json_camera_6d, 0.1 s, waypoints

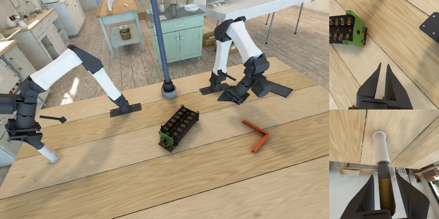R -573 142 700, -35 90 26, 72 44 -54, 56. L 296 -57 845, -39 66 65, 66 -29 69, 16. Camera 682, -11 -70 -70
{"right": {"position": [-0.573, 0.142, 0.700], "rotation": [0.595, 0.000, 0.804, 0.723, 0.437, -0.536], "gripper": 0.056}, "left": {"position": [0.296, -0.057, 0.845], "rotation": [-0.640, -0.698, 0.322, 0.662, -0.287, 0.692], "gripper": 0.016}}

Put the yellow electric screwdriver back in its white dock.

{"right": {"position": [-0.568, 0.130, 0.697], "rotation": [0.596, -0.002, 0.803, 0.723, 0.436, -0.536], "gripper": 0.056}, "left": {"position": [0.295, -0.057, 0.845], "rotation": [-0.639, -0.699, 0.321, 0.663, -0.288, 0.691], "gripper": 0.016}}
